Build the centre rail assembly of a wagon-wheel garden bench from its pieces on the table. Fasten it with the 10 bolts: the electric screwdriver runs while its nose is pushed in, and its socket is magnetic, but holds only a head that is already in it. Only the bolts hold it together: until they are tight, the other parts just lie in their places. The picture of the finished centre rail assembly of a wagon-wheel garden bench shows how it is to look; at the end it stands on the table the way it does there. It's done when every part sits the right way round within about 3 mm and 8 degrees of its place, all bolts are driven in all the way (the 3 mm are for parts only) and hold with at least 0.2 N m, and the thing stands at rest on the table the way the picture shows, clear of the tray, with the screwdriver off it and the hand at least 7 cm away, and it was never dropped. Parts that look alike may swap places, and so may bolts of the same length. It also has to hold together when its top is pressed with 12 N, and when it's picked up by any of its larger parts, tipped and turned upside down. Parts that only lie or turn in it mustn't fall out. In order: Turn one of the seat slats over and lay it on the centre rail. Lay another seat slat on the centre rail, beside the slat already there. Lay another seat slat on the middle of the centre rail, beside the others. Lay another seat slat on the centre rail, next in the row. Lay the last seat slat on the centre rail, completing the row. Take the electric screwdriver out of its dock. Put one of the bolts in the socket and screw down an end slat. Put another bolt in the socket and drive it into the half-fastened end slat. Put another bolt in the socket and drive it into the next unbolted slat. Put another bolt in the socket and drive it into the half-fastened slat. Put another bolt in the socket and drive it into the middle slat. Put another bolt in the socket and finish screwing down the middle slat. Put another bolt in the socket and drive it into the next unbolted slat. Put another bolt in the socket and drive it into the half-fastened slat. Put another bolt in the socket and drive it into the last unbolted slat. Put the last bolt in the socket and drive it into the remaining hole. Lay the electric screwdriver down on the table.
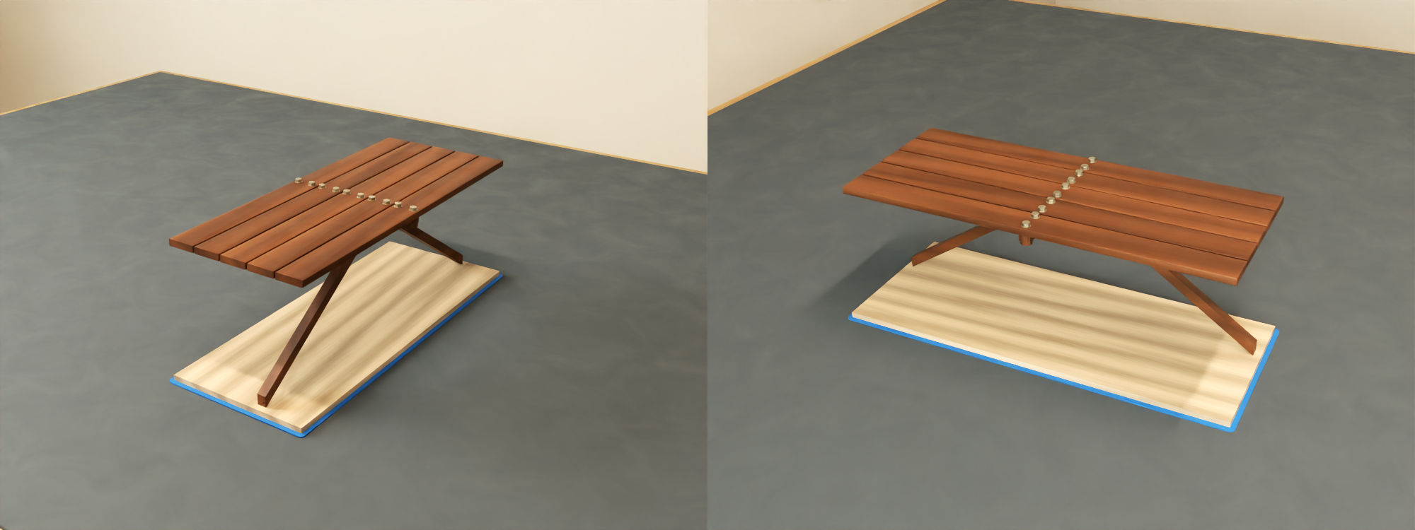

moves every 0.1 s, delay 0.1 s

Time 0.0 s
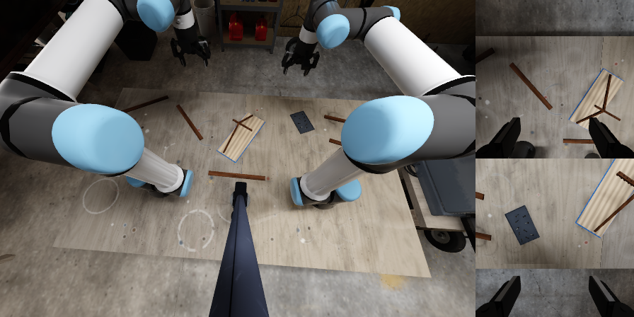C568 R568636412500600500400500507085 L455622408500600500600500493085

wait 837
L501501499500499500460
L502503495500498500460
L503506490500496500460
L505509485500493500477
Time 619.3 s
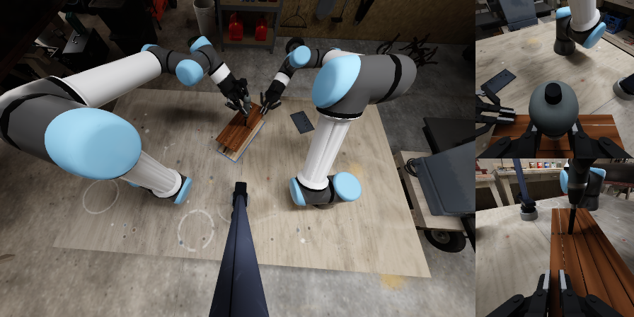C568 R535675389451549428418500557010 L511646369561568460444501417031

hold
L500503500
hold
hold
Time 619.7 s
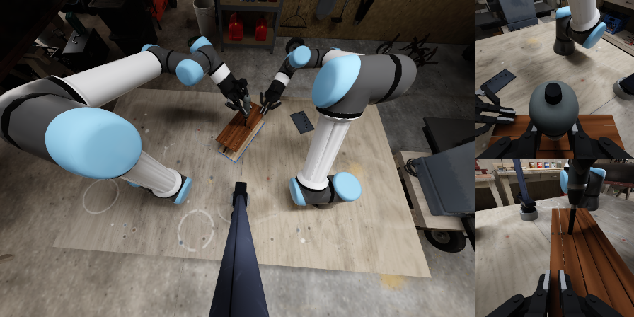C568 R535675389451549428418500557010 L511646369561568459444501417031

L500503499
hold
hold
L500503500
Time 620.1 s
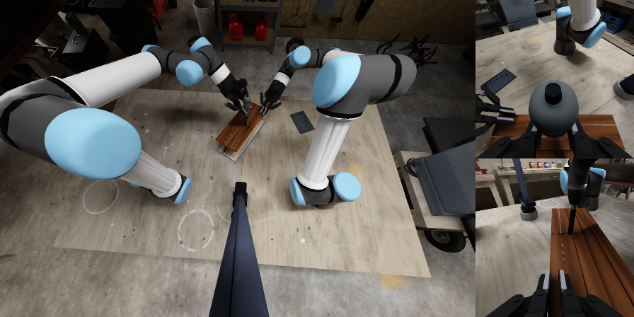C568 R535675389451549428418500557010 L511646369561568460444501417031

hold
hold
hold
hold
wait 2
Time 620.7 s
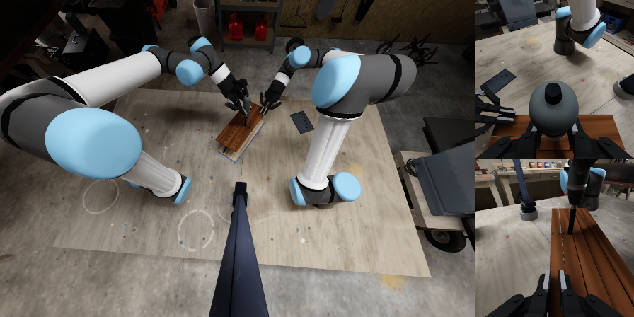C568 R535675389451549428418500557010 L511646369561568460444501417031

hold
hold
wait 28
L500501500
L500499500
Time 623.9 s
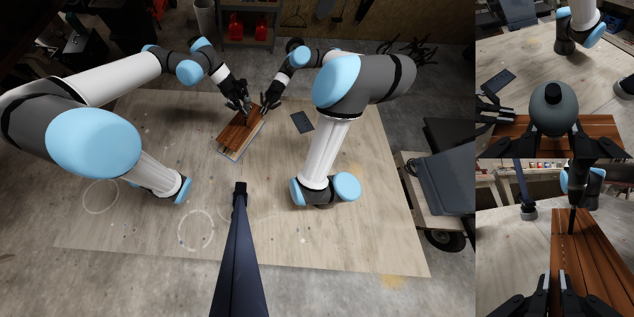C568 R535675389451549428418500557010 L511646369561568460444501417031

L500498500
L500496499
L500494500
L500491500
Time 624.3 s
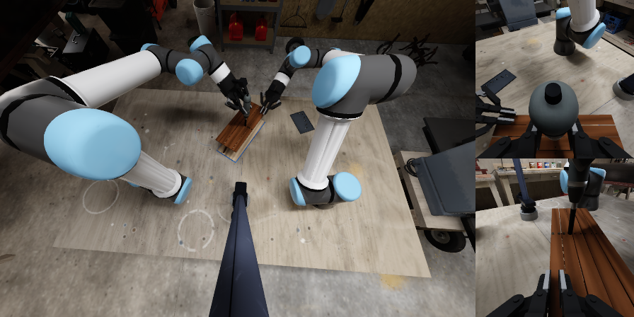C568 R535675389451549428418500557010 L511644369561569460444501417031

L500491500
R500501501 L500492500
R502497503
R505492506500500500500
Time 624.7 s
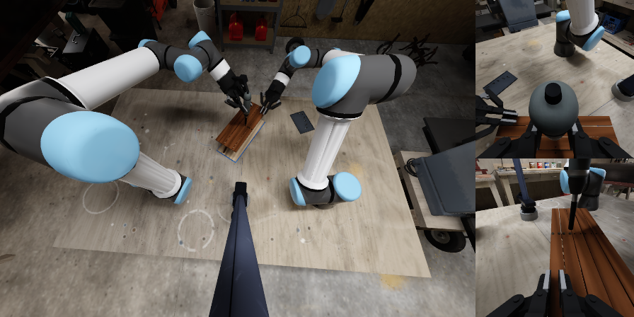C568 R535675389451549428418500557010 L511642369561569460444501417031

R507487510 L500499500
R511486513501500499500
R517488514503501497500
R522492512506502494500
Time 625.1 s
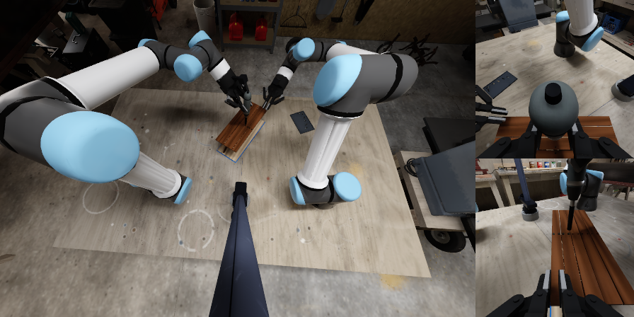C568 R540669395451552430418500557010 L511642369561569460444501417031

R526501508509502491500
R529508504511503489500
R530512501513504488500
R531512501514504487500
